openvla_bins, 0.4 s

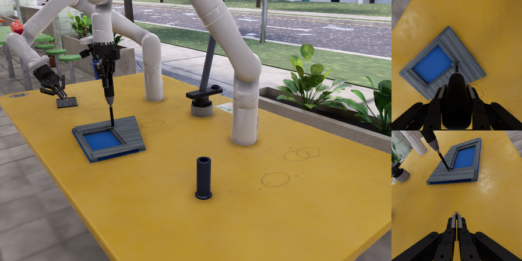R -588 -158 1472, 66 75 -5, -69 58 -44, 2. L -339 -193 1290, 0 92 39, 17 -38 91, 37. Camera 536, 0 -92 -39

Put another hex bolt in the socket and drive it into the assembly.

128 128 128 128 128 128 0 128 123 126 128 123 126 1
